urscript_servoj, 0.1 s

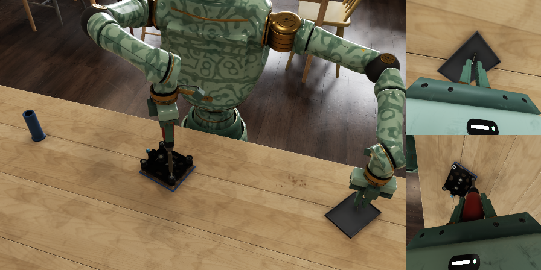R joints 121 5 -99 72 -104 108 -90, 542 11 246, -1 1 -100, 87 50 0, 34. L joints 85 81 -90 80 -115 86 153, 447 578 40, 0 0 -100, 3 100 0, 11. Torso joints 238. Base. Camera 1168 294 917, -68 -20 -71, -30 95 2
servoj([2.1077, 0.0869, -1.7314, 1.2501, -1.8213, 1.8787, -1.5622]) # right
rq_move(176) # right
servoj([1.4892, 1.4086, -1.5732, 1.3983, -2.0050, 1.5091, 2.6619]) # left
rq_move(229) # left
set_torso([0.238])
set_base([0.000, 0.000, 0.0000])

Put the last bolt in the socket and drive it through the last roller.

servoj([2.1045, 0.0856, -1.7313, 1.2522, -1.8223, 1.8760, -1.5578]) # right
rq_move(255) # right
servoj([1.4890, 1.4091, -1.5732, 1.3992, -2.0050, 1.5088, 2.6624]) # left
